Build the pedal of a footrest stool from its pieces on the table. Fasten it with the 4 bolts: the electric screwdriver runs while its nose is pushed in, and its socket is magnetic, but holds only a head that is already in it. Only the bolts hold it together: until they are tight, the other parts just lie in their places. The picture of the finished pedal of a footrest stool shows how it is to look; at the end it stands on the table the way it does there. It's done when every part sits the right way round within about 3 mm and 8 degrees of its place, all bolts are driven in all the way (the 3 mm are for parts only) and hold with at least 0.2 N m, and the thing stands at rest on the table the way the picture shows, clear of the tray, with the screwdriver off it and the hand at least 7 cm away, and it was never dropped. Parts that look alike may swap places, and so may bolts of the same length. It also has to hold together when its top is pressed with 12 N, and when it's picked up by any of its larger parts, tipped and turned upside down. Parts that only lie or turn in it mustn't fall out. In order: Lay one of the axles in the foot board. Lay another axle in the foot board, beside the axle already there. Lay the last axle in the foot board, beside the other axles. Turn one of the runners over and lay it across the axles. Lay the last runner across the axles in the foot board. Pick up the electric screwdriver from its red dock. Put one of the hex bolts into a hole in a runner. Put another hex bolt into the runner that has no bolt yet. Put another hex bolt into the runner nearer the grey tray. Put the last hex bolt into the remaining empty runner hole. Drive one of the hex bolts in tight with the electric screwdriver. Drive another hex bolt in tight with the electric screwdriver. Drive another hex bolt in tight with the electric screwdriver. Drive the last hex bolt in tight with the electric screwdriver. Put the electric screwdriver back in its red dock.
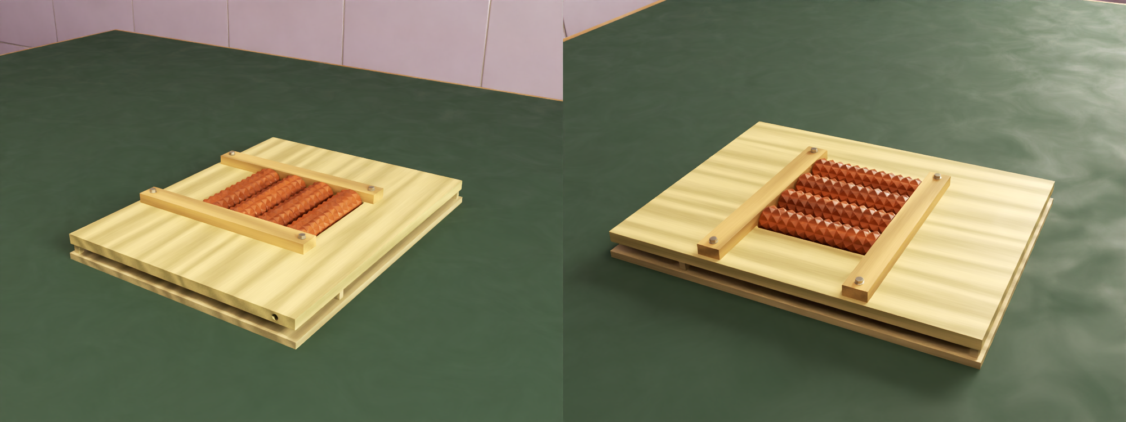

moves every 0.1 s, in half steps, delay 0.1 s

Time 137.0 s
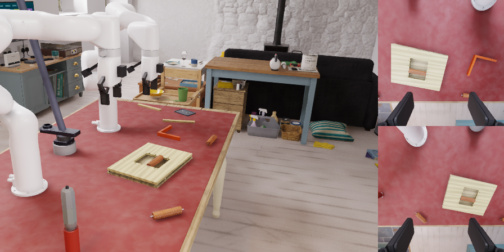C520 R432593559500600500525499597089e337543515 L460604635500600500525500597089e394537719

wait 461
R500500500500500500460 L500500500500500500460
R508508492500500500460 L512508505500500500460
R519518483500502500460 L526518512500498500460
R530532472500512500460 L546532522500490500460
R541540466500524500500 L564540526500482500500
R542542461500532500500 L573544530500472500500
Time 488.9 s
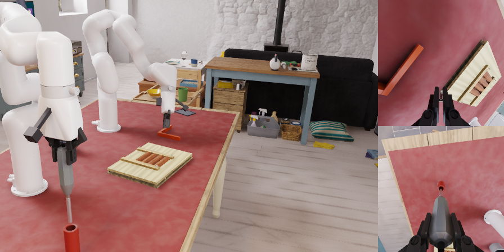C520 R424598451500600500406500535033e359535536 L475653658495590458530461413006e393536693

L448498403507476529500
L445496408508476527500
L439494408508476527500
L437492406510476526500e500502490
L433496407511476528500
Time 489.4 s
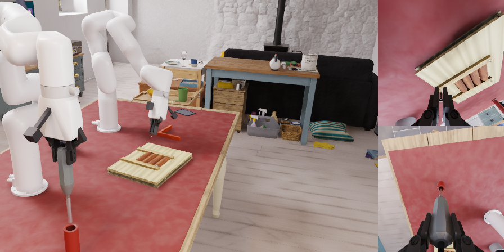C520 R424598451500600500406500535033e359535536 L460652633481591463556479420006e392536691

L435498408512478526500
L431504409512480524500
L435510408509484520500
L440516411508488515500
L453524423504492507500
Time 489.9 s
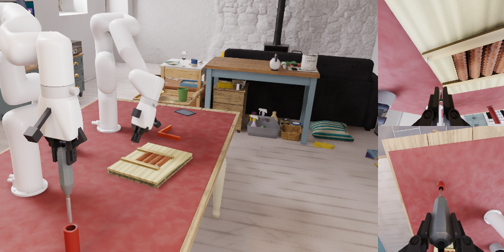C520 R424598451500600500406500535033e359535536 L443654609469589468571499429006e407536693

L458532434501494504500
L476536460
L490532482
L500520498
L500508502
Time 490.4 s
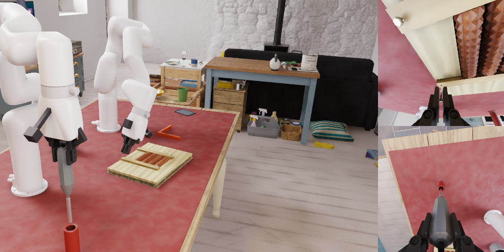C520 R424598451500600500406500535033e359535536 L437661600468589468572501431006e424541692

hold
hold
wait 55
L500502500
L500506500
L500508500
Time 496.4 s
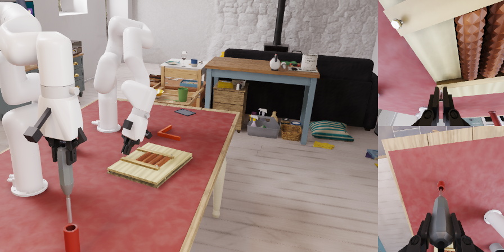C520 R424598451500600500406500535033e359535536 L437661600468589468572501431006e424541692

L500508500
hold
L500502500
L500502500
L500504500
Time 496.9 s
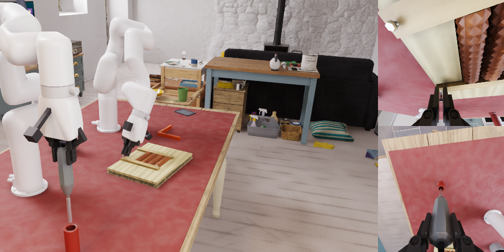C520 R424598451500600500406500535033e359535536 L437663600468589468572501431006e425541691

L500504500
L500504500
hold
hold
hold
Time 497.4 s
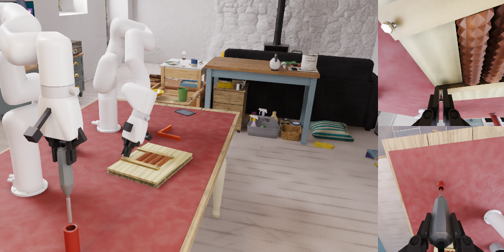C520 R424598451500600500406500535033e359535536 L437664600468589468572501431006e426542691

hold
hold
Le480494486
hold
hold
